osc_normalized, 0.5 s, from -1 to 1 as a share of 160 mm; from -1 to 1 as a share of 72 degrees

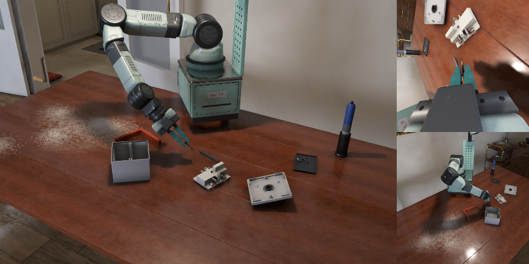R 162 304 82, -61 40 -68, 78 17 -60, 11. Camera 419 1519 820, -21 -85 -49, -97 24 1

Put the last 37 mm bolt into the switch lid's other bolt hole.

[-0.073, 0.190, 0.086, -0.322, 0.137, -0.353, 1.00]
